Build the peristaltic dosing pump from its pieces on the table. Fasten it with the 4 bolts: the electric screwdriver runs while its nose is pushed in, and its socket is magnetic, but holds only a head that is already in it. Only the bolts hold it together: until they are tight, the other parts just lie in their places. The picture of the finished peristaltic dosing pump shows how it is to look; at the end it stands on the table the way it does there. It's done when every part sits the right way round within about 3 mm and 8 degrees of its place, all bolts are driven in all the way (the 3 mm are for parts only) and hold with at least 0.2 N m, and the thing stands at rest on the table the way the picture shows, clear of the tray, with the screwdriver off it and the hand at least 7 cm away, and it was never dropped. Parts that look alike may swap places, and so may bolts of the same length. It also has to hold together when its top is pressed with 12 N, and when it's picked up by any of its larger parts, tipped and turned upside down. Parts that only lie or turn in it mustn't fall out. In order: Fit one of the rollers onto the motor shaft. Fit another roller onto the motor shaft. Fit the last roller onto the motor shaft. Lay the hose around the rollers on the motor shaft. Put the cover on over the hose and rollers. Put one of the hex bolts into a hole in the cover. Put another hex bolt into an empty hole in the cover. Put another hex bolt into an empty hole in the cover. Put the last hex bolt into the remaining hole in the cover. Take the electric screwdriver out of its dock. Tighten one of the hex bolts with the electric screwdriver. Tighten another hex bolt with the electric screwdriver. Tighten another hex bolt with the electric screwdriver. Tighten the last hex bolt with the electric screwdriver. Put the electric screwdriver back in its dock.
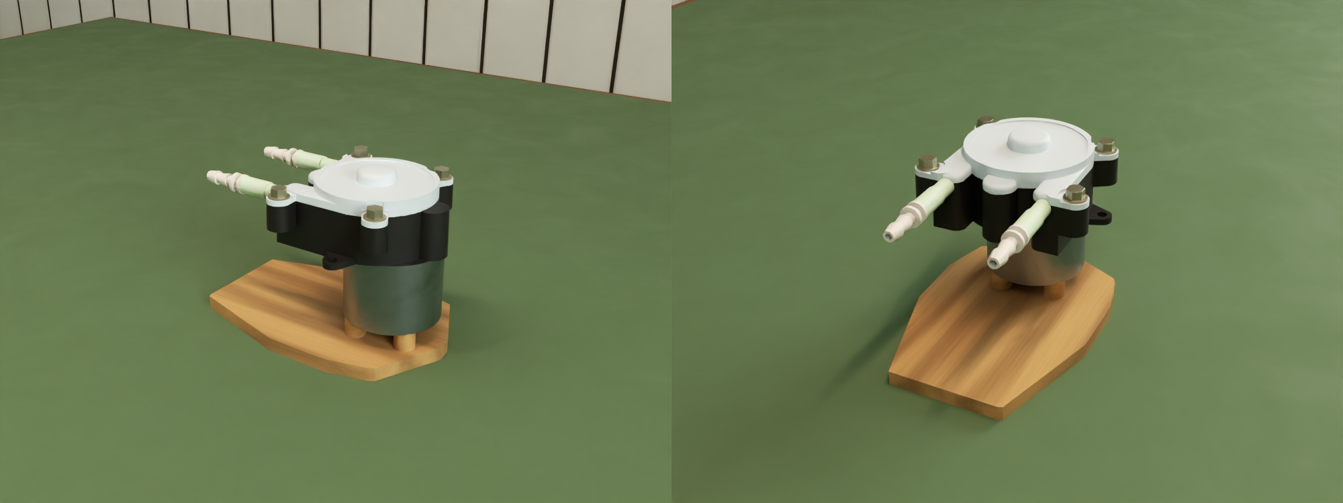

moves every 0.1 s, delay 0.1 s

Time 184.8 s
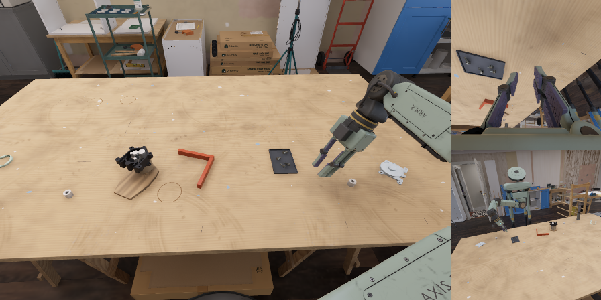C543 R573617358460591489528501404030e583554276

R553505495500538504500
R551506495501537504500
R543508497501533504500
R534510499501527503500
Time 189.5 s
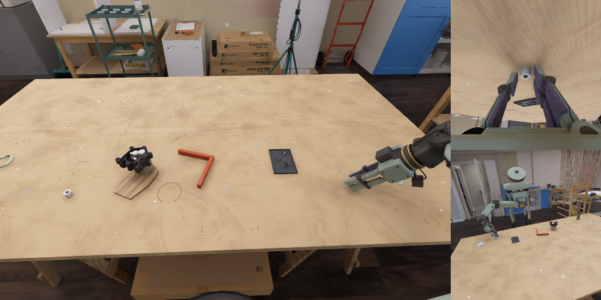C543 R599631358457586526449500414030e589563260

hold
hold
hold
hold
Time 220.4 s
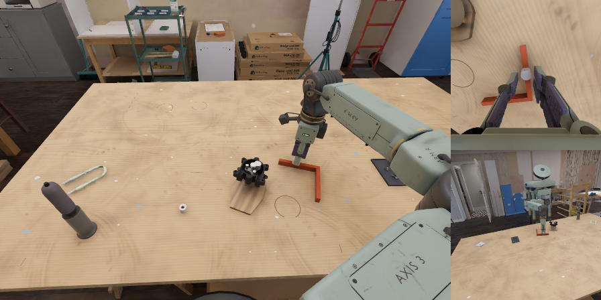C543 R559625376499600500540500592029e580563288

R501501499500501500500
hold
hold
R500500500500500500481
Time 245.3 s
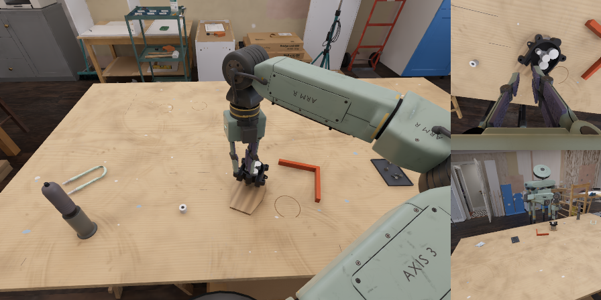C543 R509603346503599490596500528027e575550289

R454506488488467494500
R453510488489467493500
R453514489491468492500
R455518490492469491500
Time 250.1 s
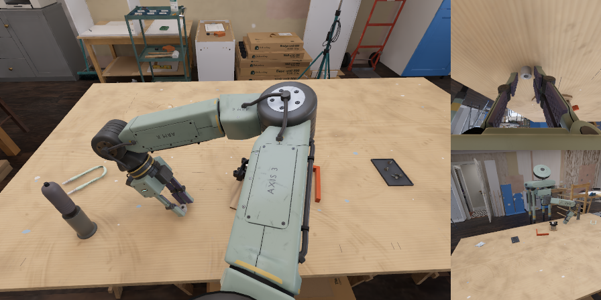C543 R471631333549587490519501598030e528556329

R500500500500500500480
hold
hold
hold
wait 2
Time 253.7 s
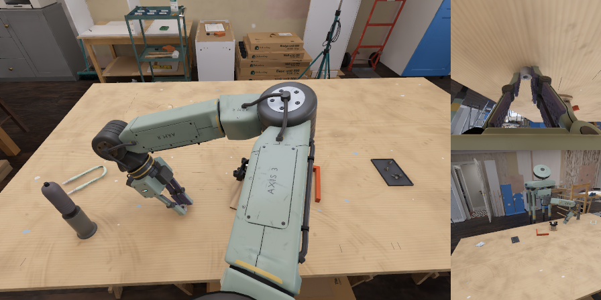C543 R471631333549587490519501598019e528556329

R506483504501500503500
R511478511501500506500
R517473520502501510500
R523471527503501514500
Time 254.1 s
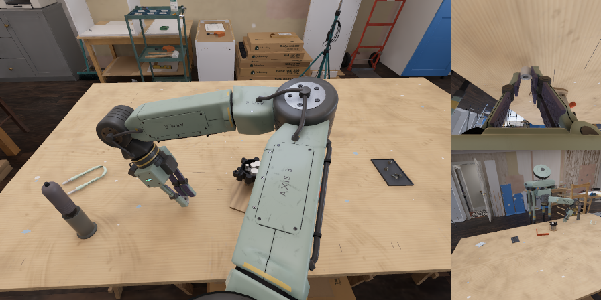C543 R474623337543590491518501598019e533552326

R527473530503501516500
R531475533504501518500
R533480533504501519500
R536484531505501520500
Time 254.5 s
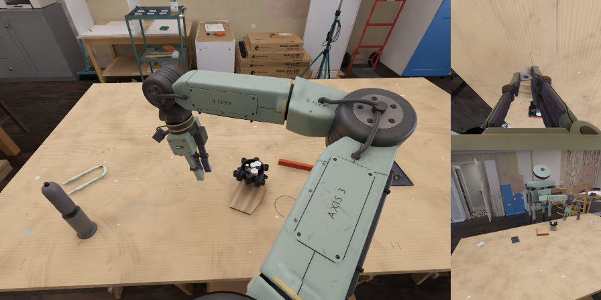C543 R486612350519598495520501598019e553551315

R538486531505501521500
R540489529505501521500
R543492526505502521500
R545495522506502521500
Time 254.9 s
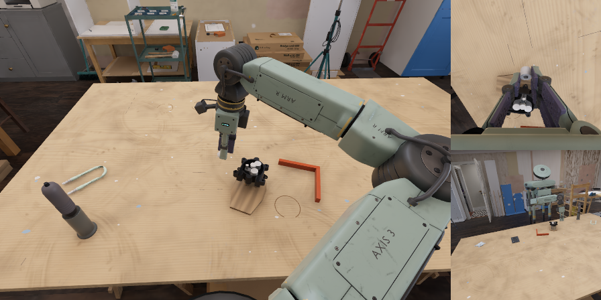C543 R502606363487599502521501598019e571561301

R547497520506501522500
R549500518506501523500
R549504514506502522500
R550508510506502521500
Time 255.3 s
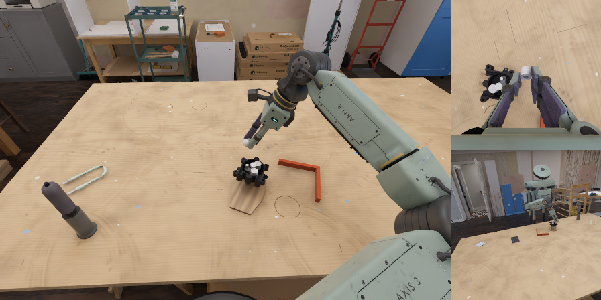C543 R523605372455589510523501597019e582577288

R550511506506501520500
R549515504505501520500
R547518503505501519500
R544522501505501517500
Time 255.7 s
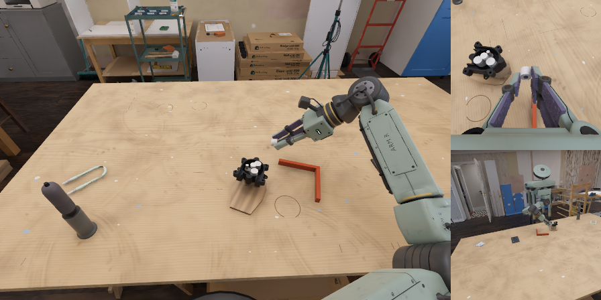C543 R544610375431570518525500597019e585593279

R540525500504501515500
R531525499503501512500
R522524499503501509500
R513519500502500505500
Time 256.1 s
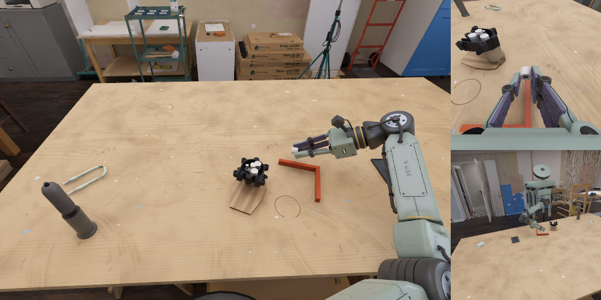C543 R560620375418552523526500596019e583604277

R506513501
R501507500
hold
hold
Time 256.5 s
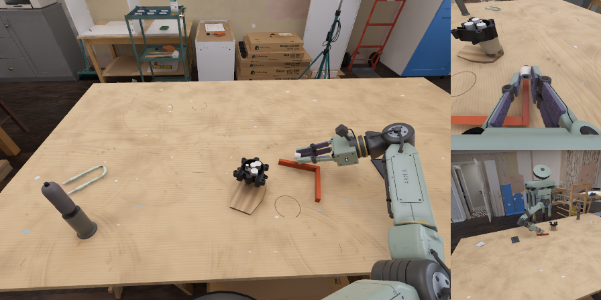C543 R563625375416550523526500596019e581608278

hold
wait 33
R500501500
R500503501
R499505501
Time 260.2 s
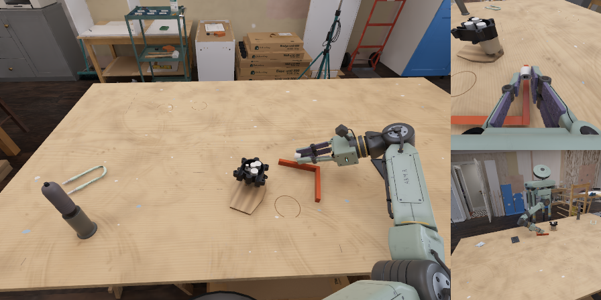C543 R563625375416550523526500596019e581608278

R499505501500499500500
R500505500
R500506500
R500506500
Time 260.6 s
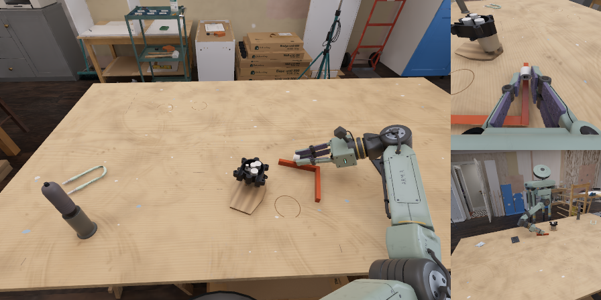C543 R562627376416550522526500597019e581608278

R500506500
R500504500
R500503500
R500503500
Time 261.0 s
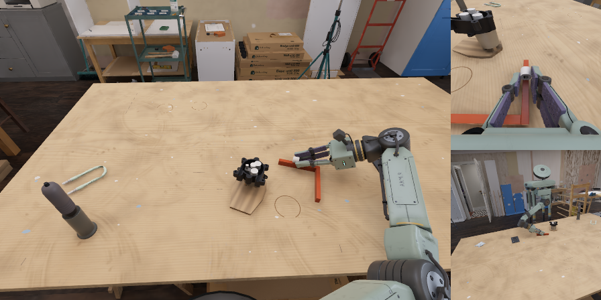C543 R563630376416550522526500597019e580609278

R499504500
R499503500
R500503500
R500500500
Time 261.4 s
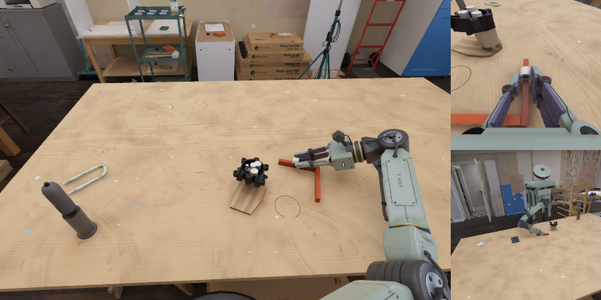C543 R562631376416549523526499597019e580610278

hold
hold
hold
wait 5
R500500500500500500515
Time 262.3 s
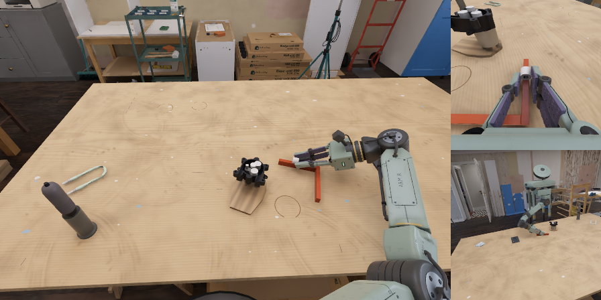C543 R562630376416550522526500597019e580610278

R500500500500500500507
hold
hold
hold
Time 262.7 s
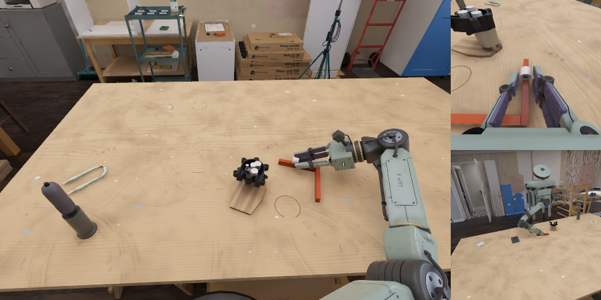C543 R562630376416550522526500597027e580610278

R500500500499500498500
R499499500498500494500
R499498500496500487500
R499497500495500482500
R498496500494500478500
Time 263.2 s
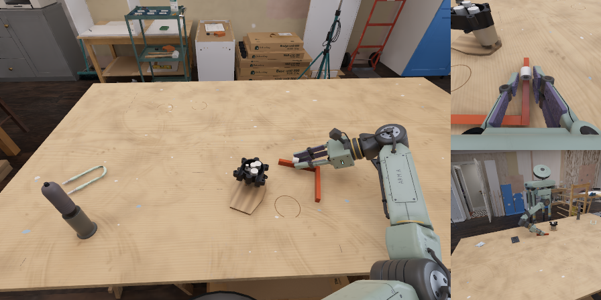C543 R562630376421558521525500597026e581607278

R498497501494500476500
R497497501494500476500
R497497501493500477500
R496497501493500476500
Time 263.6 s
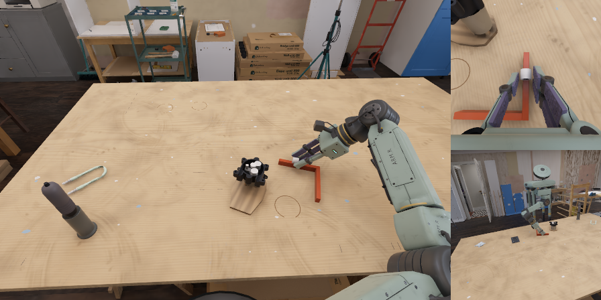C543 R561629376445582515525500597026e584596279

R496498501494500476500
R496499501494500476500
R497499500493500477500
R497499500493500476500
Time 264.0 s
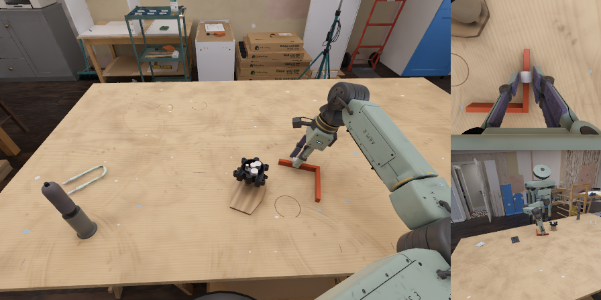C543 R559628376482598505526500597026e583580286

R497500501493500476500
R496501501493500476500
R496501501494500476500
R496501501494499477500e480475526
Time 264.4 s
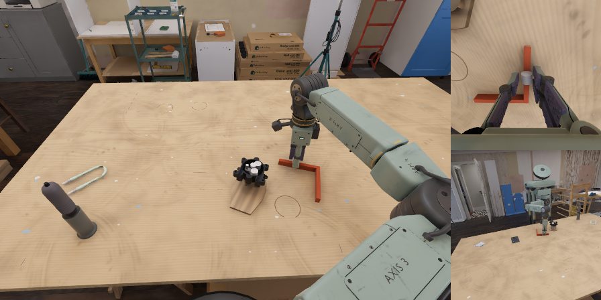C543 R558629376513599496526500597027e579572293

R497501501494500478500e477474526
R498501501495500483500e479479522
R499501501497500489500
R500500500498500494500e492492508
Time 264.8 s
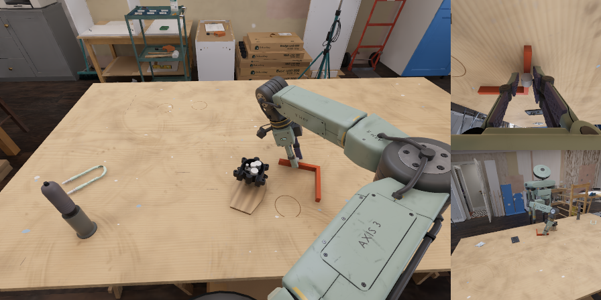C543 R557629377543590489525500597026e570562303

R500501500499500498483
hold
hold
hold
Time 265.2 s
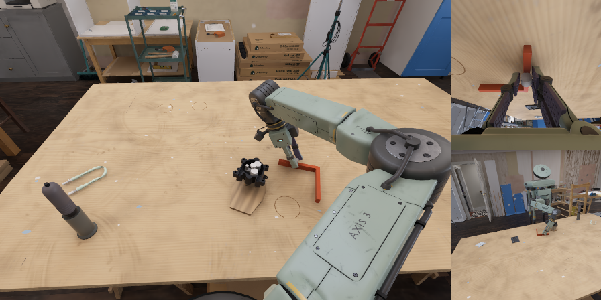C543 R557630377548587487525500597020e568561305

hold
hold
hold
R500499500501500503500
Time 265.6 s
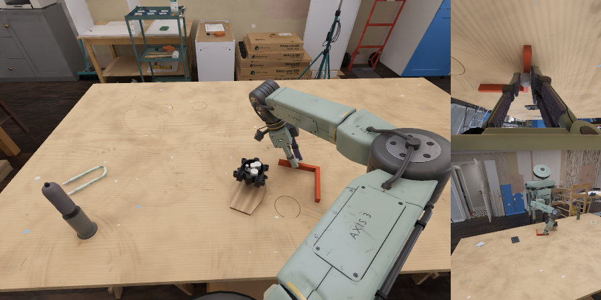C543 R557630377548587487525500597019e568561305

R500499500502500506500
R501498499503500512500
R501497499505500518500
R502497499506500522500
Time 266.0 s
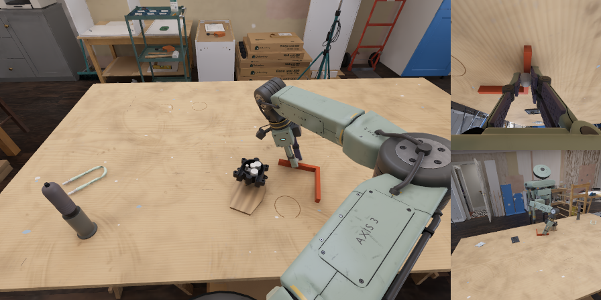C543 R557629377539591490525500597019e571562302

R502497500506500523500
R503498500507500525500
R503498500507500524500
R503499499507500524500
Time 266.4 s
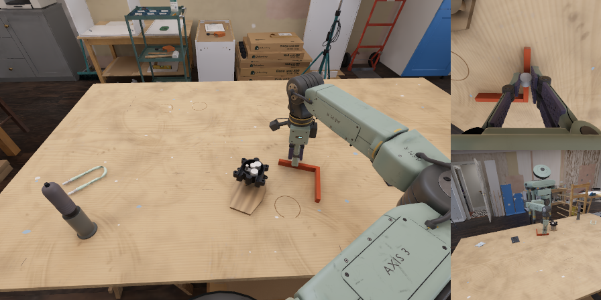C543 R557628377506600498525500597019e579568291

R502499499507500524500
R502500500507501524500
R502501500506500524500
R502502500506500524500
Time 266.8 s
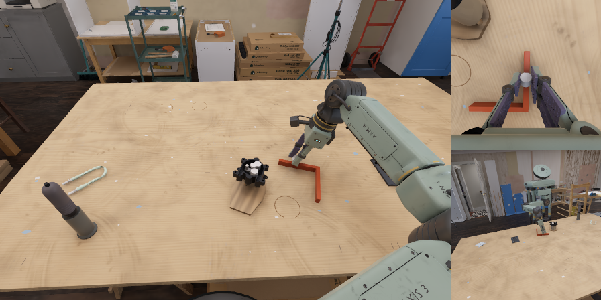C543 R559627376467594509526500597019e585582281

R501503499507500524500
R502503499507500524500
R502503500506500524500
R501503500506500524500
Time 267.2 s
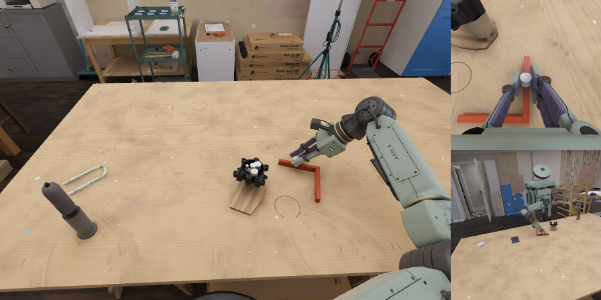C543 R559628376440578516525499597019e585593277

R501503499506500522500
R501502499505500517500
R500502500503500511500
R500501500501500506500
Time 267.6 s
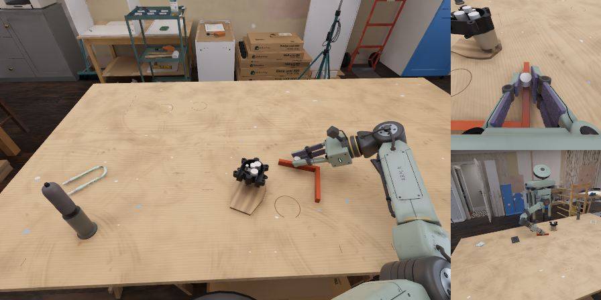C543 R560629376419554522526500597019e583604277

R500501500
R500500500500500500500
hold
hold
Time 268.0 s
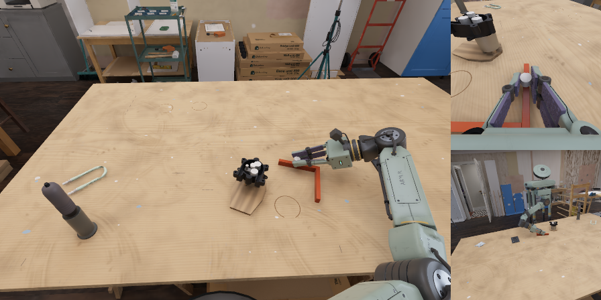C543 R560629376416549522526500597019e582606277

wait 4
R500501500
R500502500
R500503500
hold
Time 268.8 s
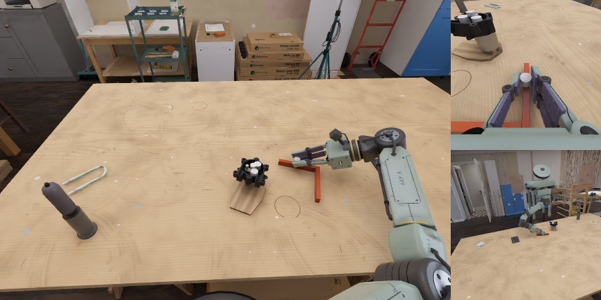C543 R560630376416549522526500597019e582606277

R500502500
R500503500
R500503500
R500500500
hold
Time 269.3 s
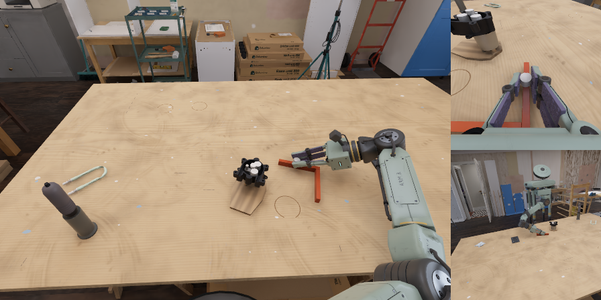C543 R560630376416549522526500597019e582607277

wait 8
R500500501500500500515
R500500501500500500510
hold
hold
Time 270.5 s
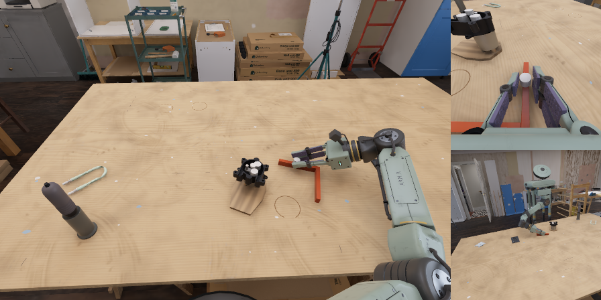C543 R560630376416549522526500597029e582607277

R500500499500500498500
R500500499499500494500
R501499499497500489500
R501498499495500482500
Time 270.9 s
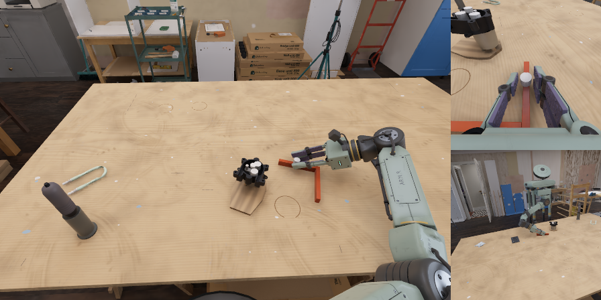C543 R560630376418553522526500597029e582606277

R501497499494500478500
R501496499493500475500
R501495499493500474500
R500495499493500475500
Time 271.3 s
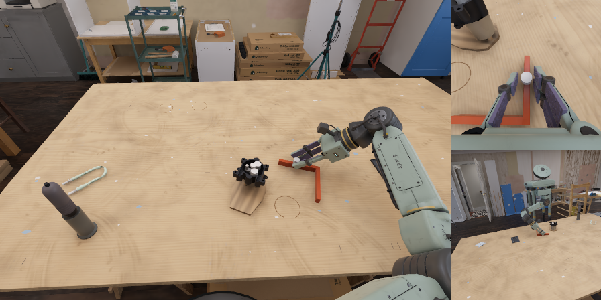C543 R560629376442580516525500597029e586591277

R500495500493501475500
R499495501492502475500
R498495501492504476500
R498496501493508478500
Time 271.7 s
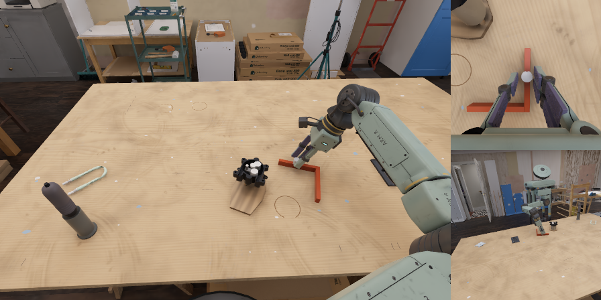C543 R560627376475597507528500596029e584576283

R499497500494509482500
R499498500496507488500
R499499500498504494500
R499499500499502497500
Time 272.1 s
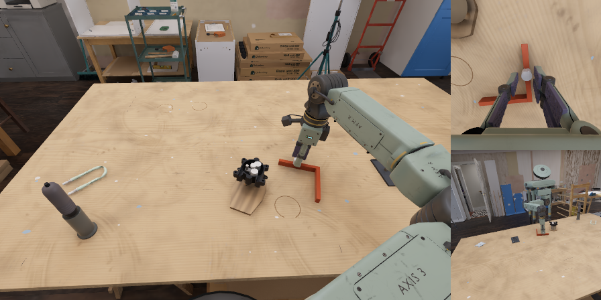C543 R560626376497600501537500593029e582569286

hold
hold
hold
hold
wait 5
